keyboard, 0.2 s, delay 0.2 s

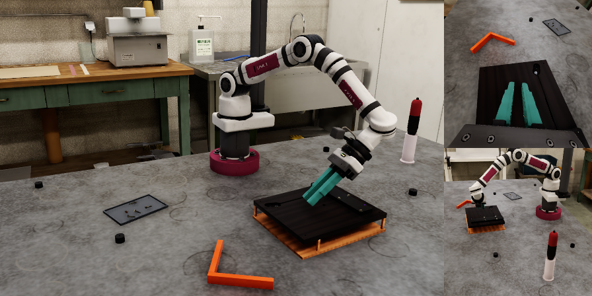R 215 450 887, -69 70 -17, -23 1 97, 16. Camera 537, 0 34 94, 100 0 0

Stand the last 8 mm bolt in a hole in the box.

> a27 f2 s9 k1 e13 l5 z3
